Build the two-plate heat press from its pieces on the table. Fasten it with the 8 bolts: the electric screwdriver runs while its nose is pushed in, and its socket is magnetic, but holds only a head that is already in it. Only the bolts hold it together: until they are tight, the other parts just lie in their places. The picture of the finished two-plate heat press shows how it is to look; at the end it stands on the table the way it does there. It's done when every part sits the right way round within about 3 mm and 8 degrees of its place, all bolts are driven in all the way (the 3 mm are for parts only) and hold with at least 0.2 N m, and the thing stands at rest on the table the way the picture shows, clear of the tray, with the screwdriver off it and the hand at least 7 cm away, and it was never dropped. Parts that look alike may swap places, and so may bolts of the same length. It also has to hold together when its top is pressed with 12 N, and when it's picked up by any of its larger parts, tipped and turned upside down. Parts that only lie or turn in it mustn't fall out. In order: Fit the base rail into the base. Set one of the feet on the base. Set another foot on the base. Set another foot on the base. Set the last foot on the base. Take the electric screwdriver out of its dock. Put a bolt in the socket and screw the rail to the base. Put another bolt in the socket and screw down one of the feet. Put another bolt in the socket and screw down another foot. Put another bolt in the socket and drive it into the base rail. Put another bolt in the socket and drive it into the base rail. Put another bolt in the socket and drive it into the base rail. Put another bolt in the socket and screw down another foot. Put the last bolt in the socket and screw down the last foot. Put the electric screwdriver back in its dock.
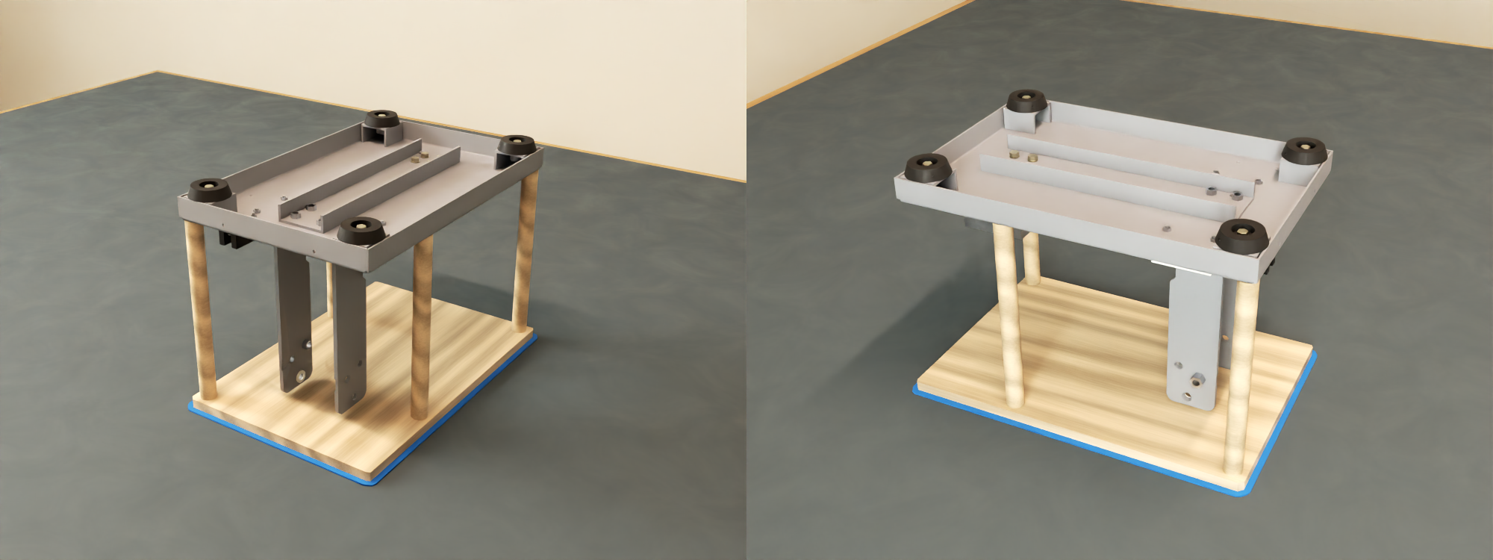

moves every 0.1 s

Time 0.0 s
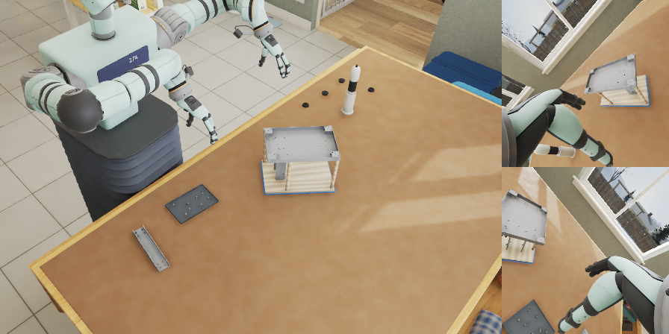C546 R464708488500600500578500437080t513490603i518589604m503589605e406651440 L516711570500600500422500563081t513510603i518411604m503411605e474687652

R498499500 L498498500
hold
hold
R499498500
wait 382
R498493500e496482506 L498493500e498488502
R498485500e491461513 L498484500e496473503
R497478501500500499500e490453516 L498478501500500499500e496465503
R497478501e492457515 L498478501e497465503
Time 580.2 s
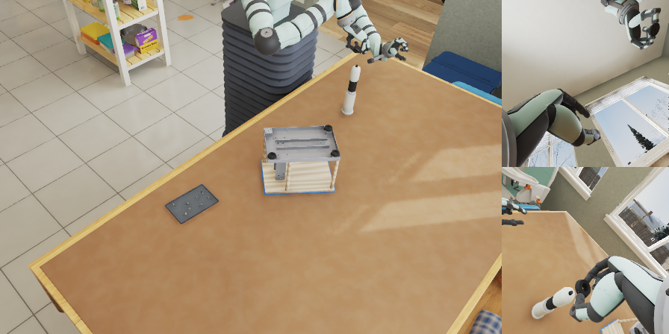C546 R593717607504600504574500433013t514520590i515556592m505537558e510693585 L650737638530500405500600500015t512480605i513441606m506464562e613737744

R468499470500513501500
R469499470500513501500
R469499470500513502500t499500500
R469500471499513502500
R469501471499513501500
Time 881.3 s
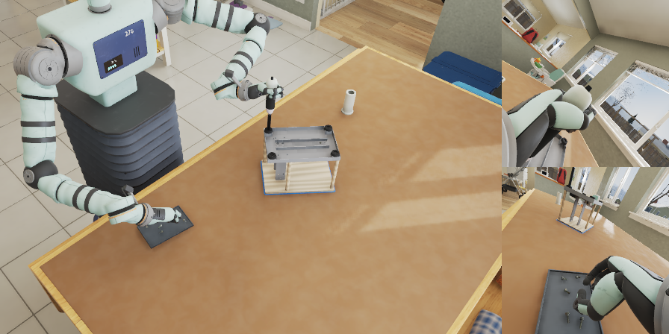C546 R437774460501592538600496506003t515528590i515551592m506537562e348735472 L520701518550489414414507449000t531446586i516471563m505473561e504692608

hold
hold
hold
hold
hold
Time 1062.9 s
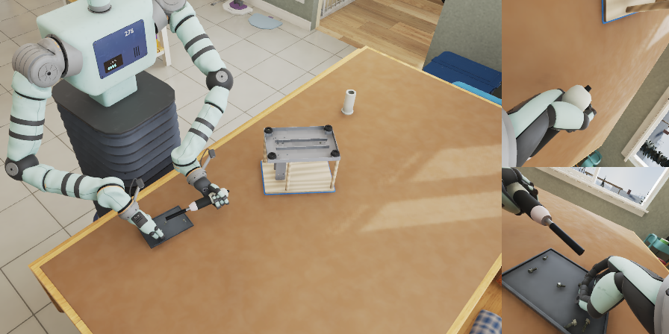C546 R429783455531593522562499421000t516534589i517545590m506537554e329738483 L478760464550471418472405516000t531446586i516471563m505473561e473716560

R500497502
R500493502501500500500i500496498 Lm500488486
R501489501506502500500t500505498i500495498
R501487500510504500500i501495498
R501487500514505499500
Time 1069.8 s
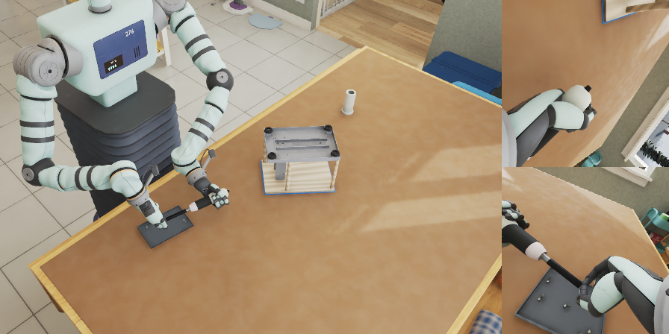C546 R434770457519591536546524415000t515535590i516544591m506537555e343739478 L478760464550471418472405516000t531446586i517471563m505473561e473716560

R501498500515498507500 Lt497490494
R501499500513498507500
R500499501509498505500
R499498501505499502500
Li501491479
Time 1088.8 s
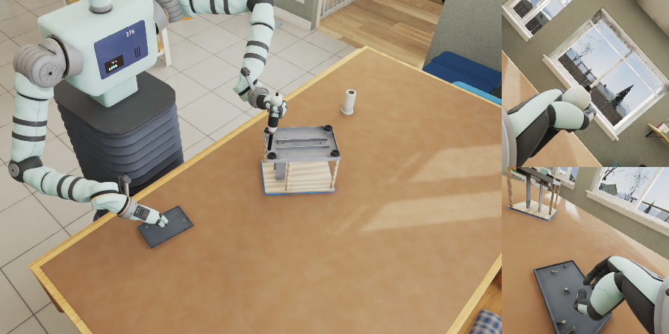C546 R430774458518593533591497458003t515528590i515551592m505537562e332738481 L513693486484487402401502516000t531446586i517471562m505473561e505661591

L501506502502501495500
hold
hold
Li501491479
Lm499488486
hold
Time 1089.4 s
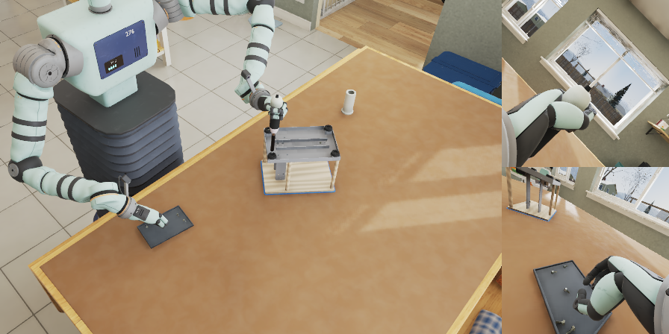C546 R430774458518593533591497458003t515528590i515551592m505537562e332738481 L513694486483488402401505516000t531446586i516471562m504473561e505662591

hold
Lm500488486
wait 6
Lm501488486
hold
hold
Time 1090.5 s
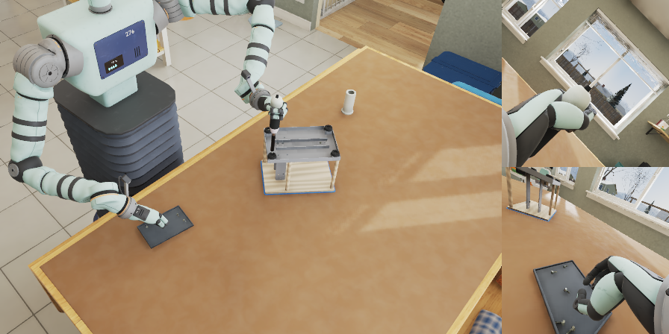C546 R430774458518593533591497458003t515528590i515551592m505537562e332738481 L513694486483488402401505516000t531446586i516471562m505473561e505662591

hold
hold
hold
Lm500488486
hold
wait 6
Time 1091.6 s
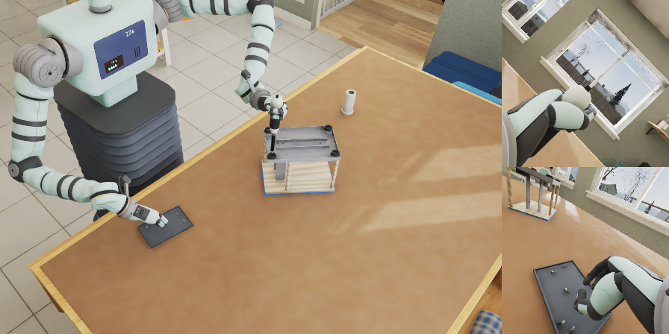C546 R430774458518593533591497458003t515528590i515551592m505537562e332738481 L513694486483488402401505516000t531446586i516471562m505473561e505662591

hold
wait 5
Lm499488486
hold
hold
Lm500488486
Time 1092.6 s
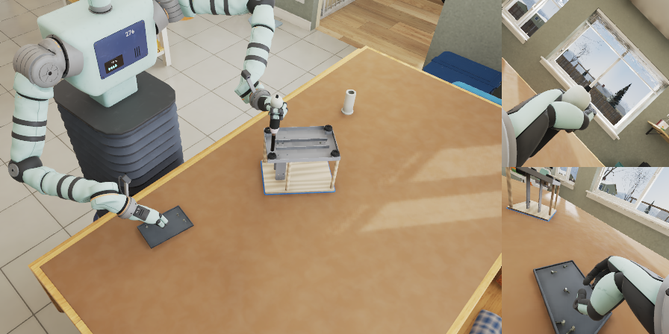C546 R430774458518593533591497458003t515528590i515551592m505537562e332738481 L513694486483488402401505516000t531446586i516471562m504473561e505662591

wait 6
Lm501488486
hold
hold
hold
hold
hold
Lm500488486
hold
hold
hold
hold
hold
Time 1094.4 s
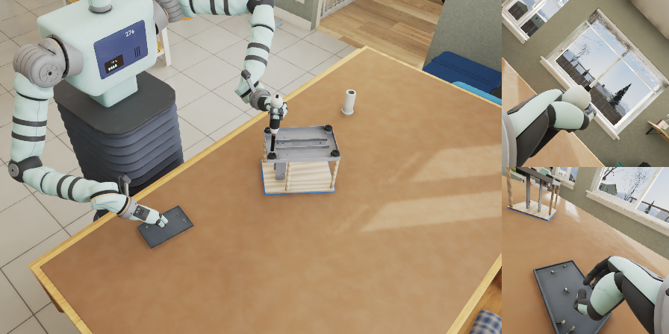C546 R430774458518593533591497458003t515528590i515551592m505537562e332738481 L513694486483488402401505516000t531446586i516471562m505473561e505662591

hold
Lt498490494
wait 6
Lm499488486
hold
hold
Lm500488486
hold
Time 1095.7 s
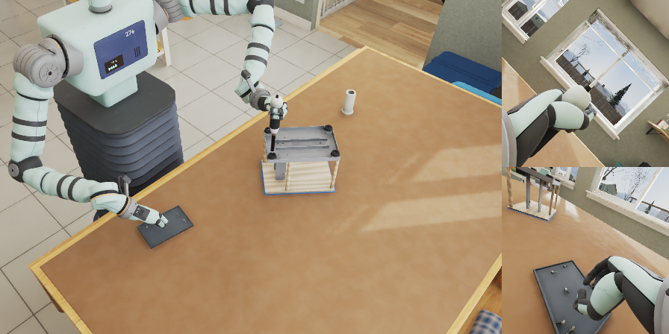C546 R430774458518593533591497458003t515528590i515551592m505537562e332738481 L513694486483488402401505516000t531446586i516471562m504473561e505662591

Lt498490493
hold
hold
hold
Li501491479
Lm501488486
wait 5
Lt497490494m500488486
hold
hold
hold
hold
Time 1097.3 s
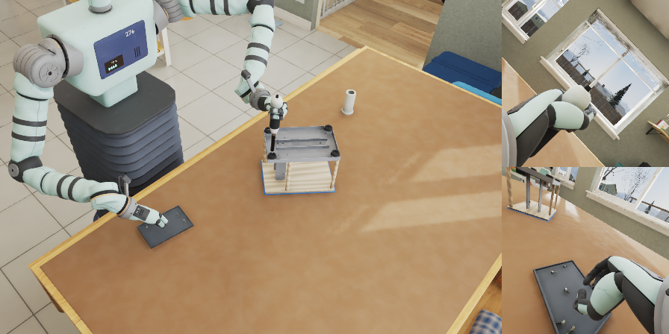C546 R430774458518593533591497458003t515528590i515551592m505537562e332738481 L513694486483488402401505516000t531446587i516471562m505473561e505662591

hold
hold
hold
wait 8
Lm499488486
hold
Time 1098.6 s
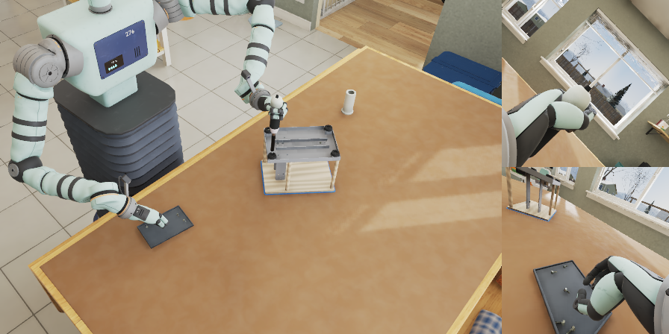C546 R430774458518593533591497458003t515528590i515551592m505537562e332738481 L513694486483488402401505516000t531446587i516471562m504473561e505662591

hold
Lm500488486
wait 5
Lt498490493m501488486
hold
hold
hold
hold
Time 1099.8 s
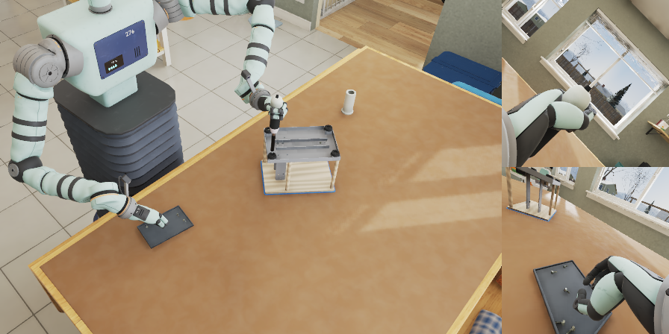C546 R430774458518593533591497458003t515528590i515551592m505537562e332738481 L513694486483488402401505516000t531446586i516471562m505473561e505662591

hold
hold
hold
hold
Lm500488486
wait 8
Li502491479
hold
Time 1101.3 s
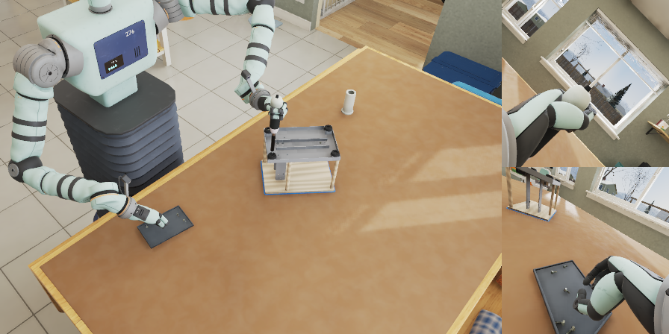C546 R430774458518593533591497458003t515528590i515551592m505537562e332738481 L513694486483488402401505516000t531446586i517471562m505473561e505662591

hold
hold
hold
hold
hold
hold
Li501491479
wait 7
Lm499488486
hold
hold
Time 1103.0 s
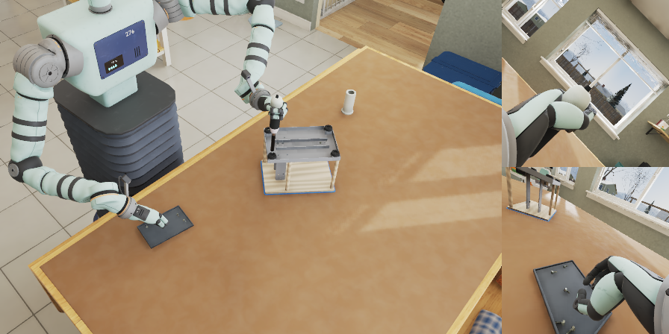C546 R430774458518593533591497458003t515528590i515551592m505537562e332738481 L513694486483488402401505516000t531446586i516471562m504473561e505662591

Lm500488486
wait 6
Lm501488486
hold
hold
hold
hold
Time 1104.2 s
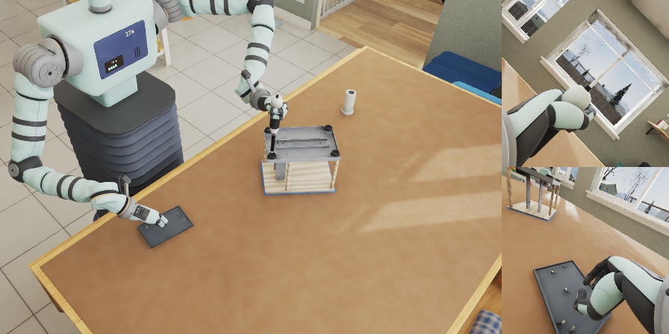C546 R430774458518593533591497458003t515528590i515551592m505537562e332738481 L513694486483488402401505516000t531446586i516471562m505473561e505662591

hold
hold
hold
hold
hold
Lm500488486
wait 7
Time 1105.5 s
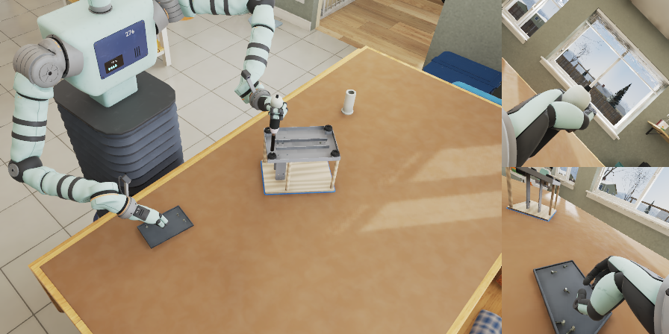C546 R430774458518593533591497458003t515528590i515551592m505537562e332738481 L513694486483488402401505516000t531446586i516471562m505473561e505662591

hold
hold
hold
Lm499488486
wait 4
Lm500488486
Lt497490494
Lm501488486
hold
hold
hold
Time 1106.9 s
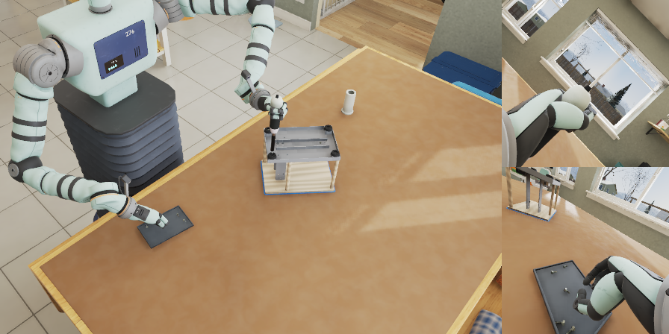C546 R430774458518593533591497458003t515528590i515551592m505537562e332738481 L513694486483488402401505516000t530446586i516471562m505473561e505662591

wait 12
Lt498490493
hold
hold
hold
hold
hold
hold
hold
L499499502i501491479m500488487
L499501502
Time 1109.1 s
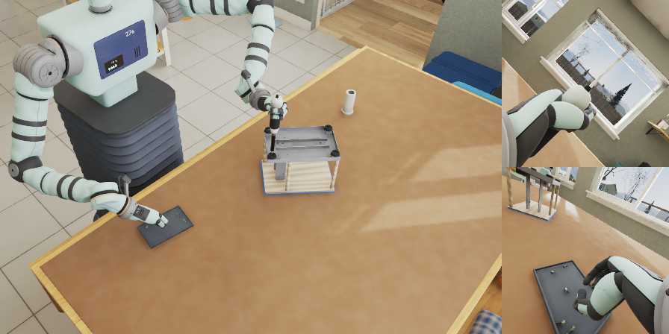C546 R430774458518593533591497458003t515528590i515551592m505537562e332738481 L513694486483488402401505516000t531446586i516471562m505473561e505662591

L499503503
L499503502
L499502501
L499501501
L499501501
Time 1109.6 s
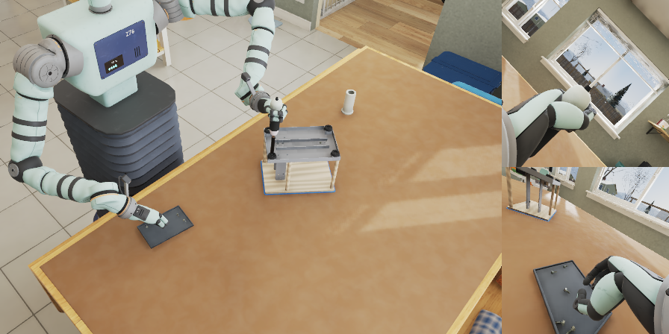C546 R430774458518593533591497458003t515528590i515551592m505537562e332738481 L513697486483488402401505516000t531446586i516471562m505472561e505664591

hold
L500500501
hold
L499500502
Lm499488486
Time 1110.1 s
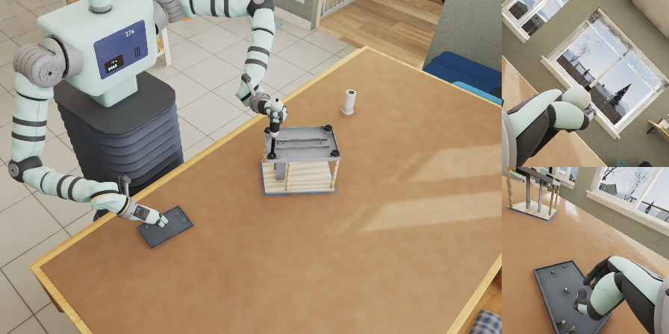C546 R430774458518593533591497458003t515528590i515551592m505537562e332738481 L514698486483488402401505516000t531446586i516471562m505472561e505665591

L499499501
hold
Lm500488486
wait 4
Lm501488486
L499499501
L499501501
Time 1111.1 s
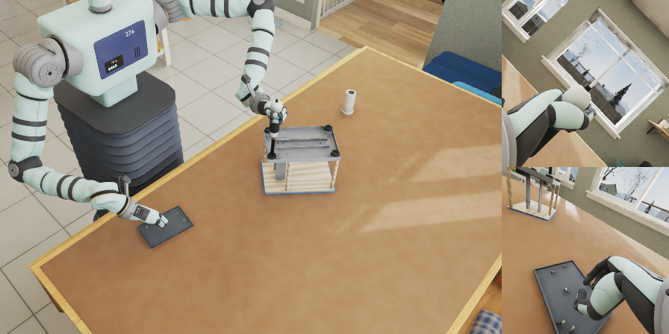C546 R430774458518593533591497458003t515528590i515551592m505537562e332738481 L513699487483488402401505516000t531446586i516471562m505473561e505665591

L499502501
L499503501
L499504501
L500503501
hold
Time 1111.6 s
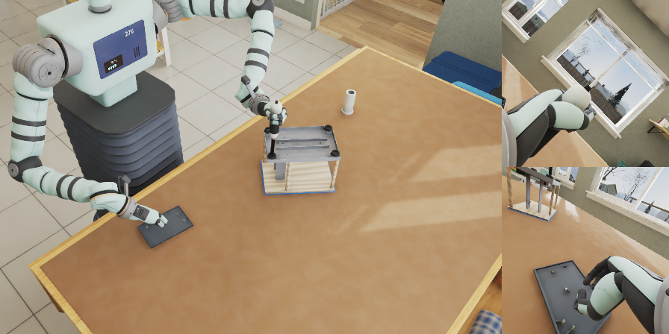C546 R429774458518593533591497458003t515528590i515551592m505537562e332738481 L513700486483489402401505516000t531446586i516471562m505473561e505666591

hold
hold
L499502502e502518508
L499503502
L501503503499500500500m499488486
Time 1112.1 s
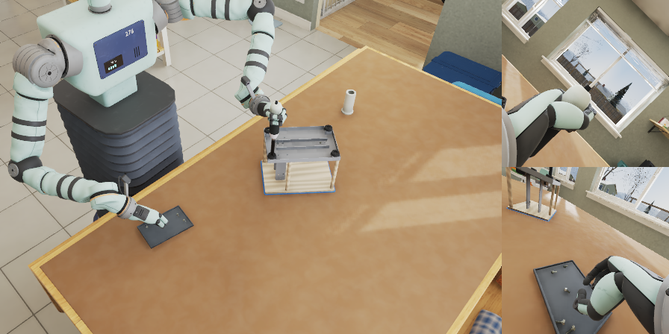C546 R429774458518593533591497458003t515528590i515551592m505537562e332738481 L513700486483489402401505516000t531446586i516471562m505472561e506669593

L500503502
hold
L499503501
L500504502
Lm500488486
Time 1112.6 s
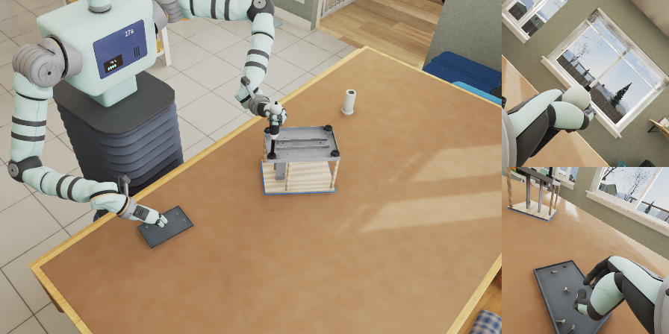C546 R429774458518593533591497458003t515528590i515551592m505537562e332738481 L513700486483489402401505516000t531446586i516471562m504472561e506670593

hold
hold
hold
L500504502
hold
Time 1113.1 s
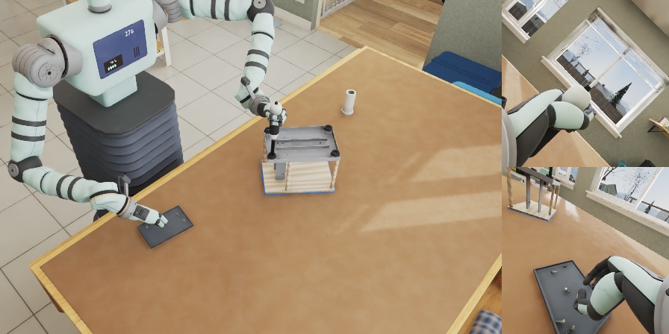C546 R429774458518593533591497458003t515528590i515551592m505537562e332738481 L513701486483490402401505516000t531446586i516471562m504472561e506670593

hold
hold
hold
hold
hold
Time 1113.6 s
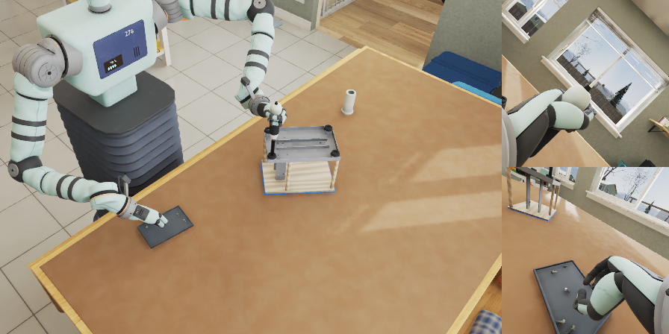C546 R429774458518593533591497458003t515528590i515551592m505537562e332738481 L513701486483490402401505516000t531446586i516471562m504472561e506670593

hold
hold
hold
L500504502
hold
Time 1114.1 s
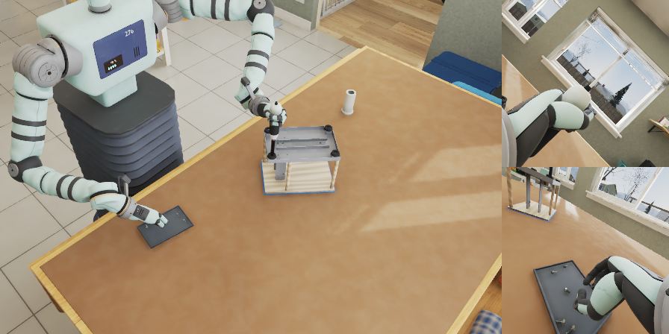C546 R429774458518593533591497458003t515528590i515551592m505537562e332738481 L513701486483489402401505516000t531446586i516471562m504472561e506670593

hold
hold
hold
hold
hold
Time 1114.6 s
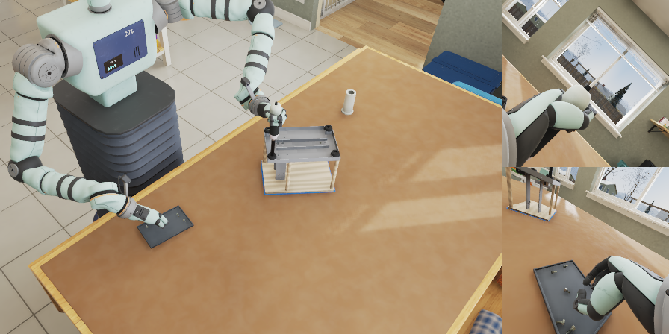C546 R429774458518593533591497458003t515528590i515551592m505537562e332738481 L513701486483490402401505516000t531446586i516471562m504472561e506670593

Lm501488486
hold
hold
L500504502m500488486
hold
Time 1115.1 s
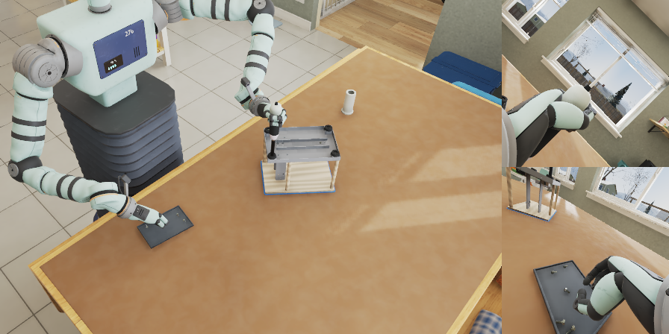C546 R429774458518593533591497458003t515528590i515551592m505537562e332738481 L513701486483490402401505516000t531446586i516471562m505472561e506670593

hold
hold
hold
Lm499488486
hold
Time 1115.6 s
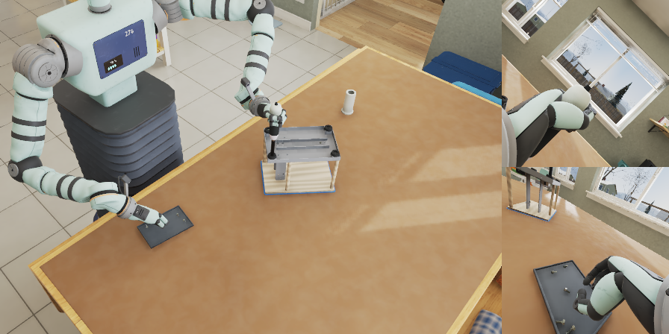C546 R429774458518593533591497458003t515528590i515551592m505537562e332738481 L513701486483490402401505516000t531446586i516471562m505472561e506670593

hold
L500504502
Lt497490494
hold
hold
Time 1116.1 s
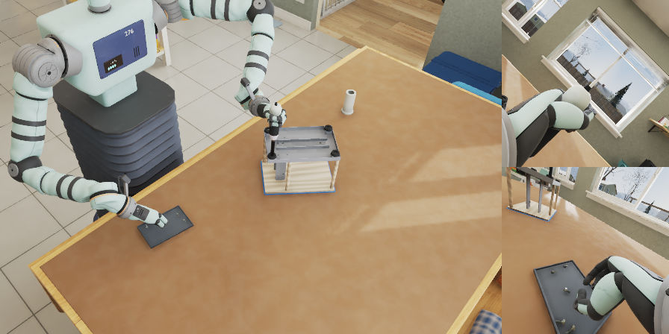C546 R429774458518593533591497458003t515528590i515551592m505537562e332738481 L513702486483490402401505516000t531446586i516471562m504472561e506670593

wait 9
Lm500488486
hold
hold
hold
hold
hold
hold
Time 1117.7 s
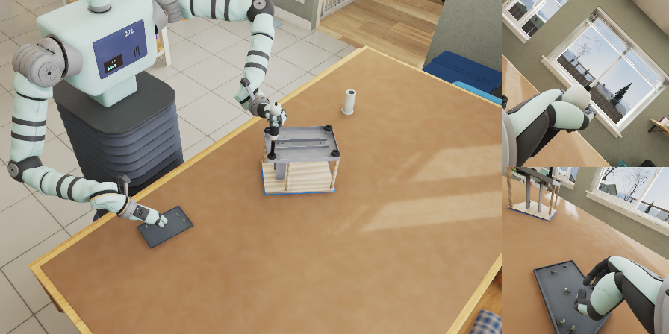C546 R429774458518593533591497458003t515528590i515551592m505537562e332738481 L513702486483490402401505516000t531446586i516471562m505472561e506670593

hold
Lm500488485
hold
hold
hold
hold
hold
hold
hold
hold
hold
hold
Lt498490493
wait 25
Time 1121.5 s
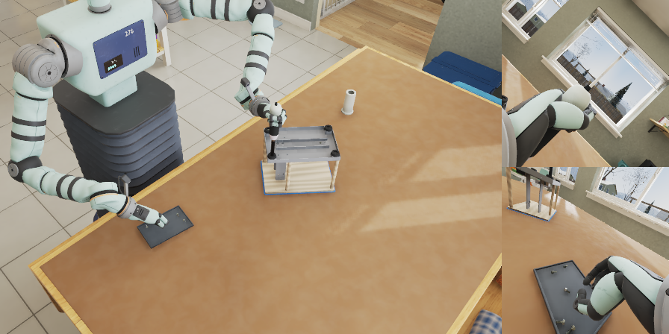C546 R429774458518593533591497458003t515528590i515551592m505537562e332738481 L513702486483490402401505516000t531446586i516471562m505473561e506670593

hold
hold
hold
Lm500488486
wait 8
Lt497490494
hold
hold
hold
hold
hold
hold
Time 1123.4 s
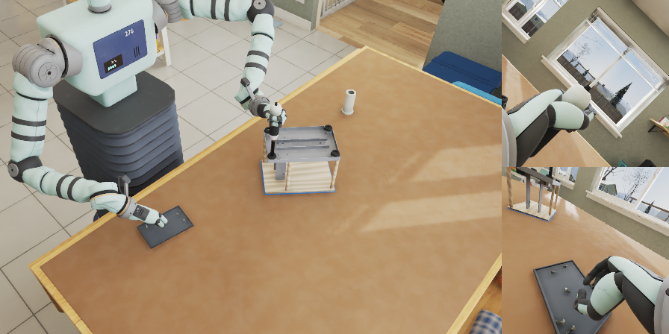C546 R429774458518593533591497458003t515528590i515551592m505537562e332738481 L513702486483490402401505516000t531446586i516471562m505472561e506670593

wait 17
Lm499488486
hold
hold
hold
hold
Lm500488486
hold
hold
hold
Lt498490494
hold
hold
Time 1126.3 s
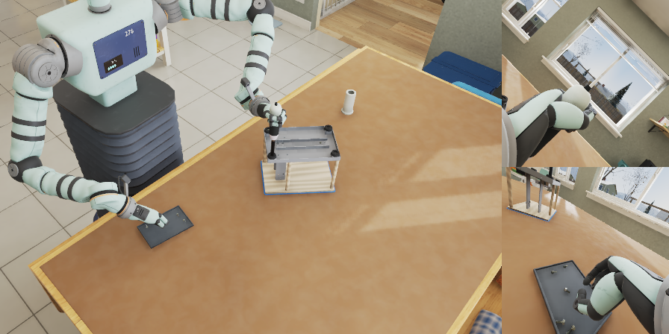C546 R429774458518593533591497458003t515528590i515551592m505537562e332738481 L513702486483490402401505516000t531446587i516471562m504472561e506670593

hold
Lm500488486
Lt498490493
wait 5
Lt497490493
hold
hold
hold
hold
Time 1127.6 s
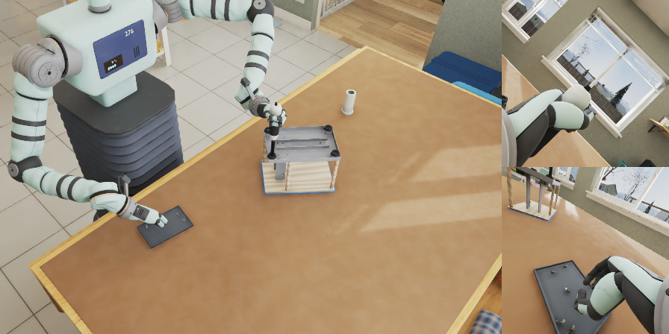C546 R429774458518593533591497458003t515528590i515551592m505537562e332738481 L513702486483490402401505516000t531446585i516471562m505472561e506670593

hold
Lt497491494
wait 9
R502501502 L500501502
R503504504 L500499502
R504506507500501500500 L500493501
R504509509 L500487501
R504509508500501500500 L496481502498500502500m501488486
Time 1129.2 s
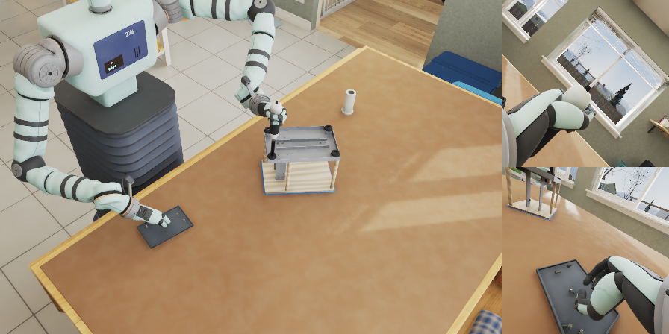C546 R431777460519593533591497458003t515528590i515551592m505537562e334740483 L514699486483489402401505516000t530446585i516471562m504473561e506669593

R503508508500501500500 L489476503497499504500e499486501
R501508506500501500500 L477482504495498507500
R500506503 L466495504493497512500
R499504501 L461504503492496515500m500488486
L460506503491496516500e497519480
